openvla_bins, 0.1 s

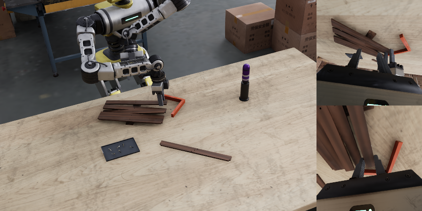R 16 -21 1887, 13 81 57, 19 -59 79, 28. L -116 -138 1914, 11 99 2, 99 -12 5, 46. Base. Camera 1139, -7 -81 -59

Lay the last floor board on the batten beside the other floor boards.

128 129 128 128 128 128 36 128 128 128 128 128 128 106 128 128 128
